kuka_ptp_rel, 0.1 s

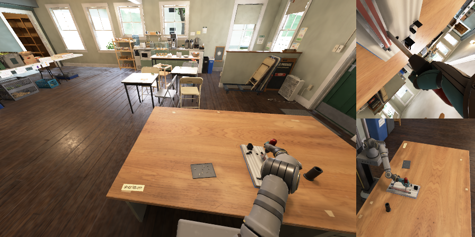R joints 29 63 -23 68 127 53 143, 637 -376 134, 76 -63 -18, 61 78 -15, 0, tips 30 55 86, 16 29 61, 5 29 60. Torso joints 506. Base. Camera 25 170 734, 80 11 -59, 13 -99 0

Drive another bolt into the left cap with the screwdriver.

PTP_REL {A1 -0.06, A2 -0.35, A3 -0.07, A4 0.17, A5 -0.20, A6 -0.04, A7 0.22}
